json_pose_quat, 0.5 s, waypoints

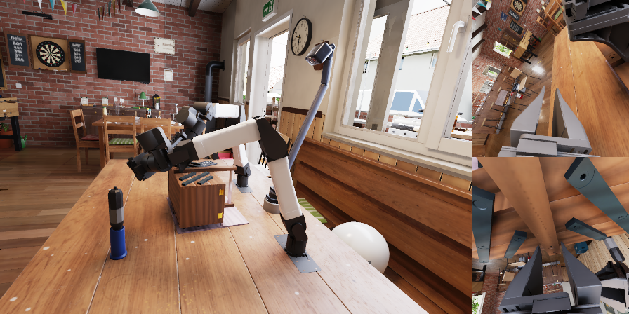R 411 -22 190, 55 8 -83, -10 99 2, 38. L 521 52 257, 41 -87 -28, -51 4 -86, 20. Camera 474 923 483, -28 -93 -24, -96 27 7
{"right": {"position": [0.411, -0.022, 0.190], "rotation": [0.290, -0.045, 0.956, 0.026], "gripper": 0.038}, "left": {"position": [0.521, 0.052, 0.257], "rotation": [0.008, 0.350, -0.719, 0.600], "gripper": 0.020}}

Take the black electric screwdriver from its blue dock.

{"right": {"rotation": [0.290, -0.049, 0.956, 0.027], "gripper": 0.032}, "left": {"position": [0.520, 0.051, 0.256], "rotation": [0.008, 0.352, -0.722, 0.596]}}
